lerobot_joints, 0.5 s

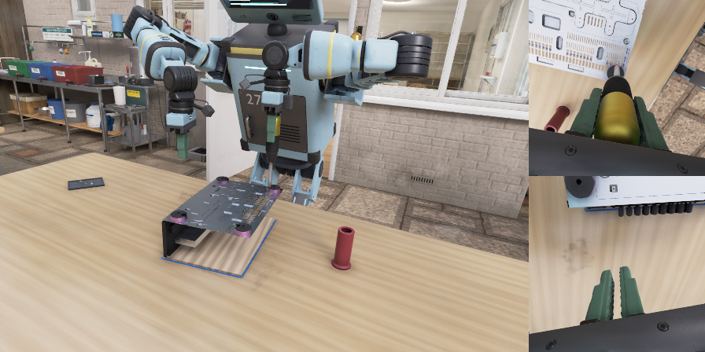R joints 135 21 -124 101 -71 62 -41, 473 -97 192, 0 0 -100, 94 34 0, 9. L joints 125 41 -96 124 -80 87 3, 386 145 266, 1 0 -100, -98 -19 -1, 36. Torso joints 448. Base. Camera 1206 522 480, -84 -41 -35, -45 89 5
{"right_j1.pos": 134.9, "right_j2.pos": 20.6, "right_j3.pos": -124.3, "right_j4.pos": 101.4, "right_j5.pos": -71.1, "right_j6.pos": 62.2, "right_j7.pos": -40.6, "right_grip.pos": 9, "left_j1.pos": 125.1, "left_j2.pos": 40.7, "left_j3.pos": -95.6, "left_j4.pos": 123.8, "left_j5.pos": -79.8, "left_j6.pos": 87.0, "left_j7.pos": 3.3, "left_grip.pos": 33, "t1.pos": 448.1, "forward.pos": 0.0, "left.pos": 0.0, "turn_left.pos": 0.0}

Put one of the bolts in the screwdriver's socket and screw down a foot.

{"right_j1.pos": 134.9, "right_j2.pos": 20.6, "right_j3.pos": -124.2, "right_j4.pos": 101.3, "right_j5.pos": -71.1, "right_j6.pos": 62.2, "right_j7.pos": -40.7, "right_grip.pos": 9, "left_j1.pos": 124.5, "left_j2.pos": 40.6, "left_j3.pos": -96.1, "left_j4.pos": 123.9, "left_j5.pos": -80.5, "left_j6.pos": 86.5, "left_j7.pos": 3.4, "left_grip.pos": 0, "t1.pos": 447.8, "forward.pos": 0.0, "left.pos": 0.0, "turn_left.pos": 0.0}
